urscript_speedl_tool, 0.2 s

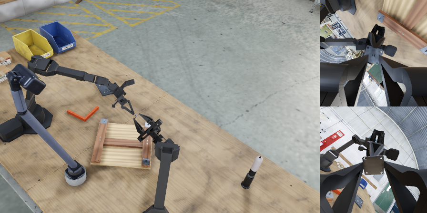R 1 1108 1074, -73 -53 44, 67 -69 28, 37. L -26 1089 1091, 72 55 -43, -5 65 75, 20. Camera 1339, 7 69 72, 99 -10 0

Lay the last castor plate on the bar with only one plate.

speedl(in_tool([0.000, 0.000, 0.000, 0.00, 0.00, 0.00]), a=5) # right
rq_move(150) # right
speedl(in_tool([0.004, -0.003, 0.034, -0.01, -0.01, -0.02]), a=5) # left
rq_move(179) # left
